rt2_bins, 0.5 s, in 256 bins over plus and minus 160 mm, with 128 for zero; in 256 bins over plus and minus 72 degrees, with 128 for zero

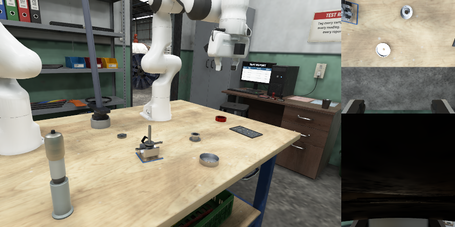R 364 -641 24, 51 56 -65, -74 68 0, 63. L 575 250 355, 0 0 -100, 0 100 0, 80. Camera 1004 -402 389, -71 64 -28, 66 75 5

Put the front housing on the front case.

0 128 131 144 127 128 131 87 115 132 109 128 128 128 0
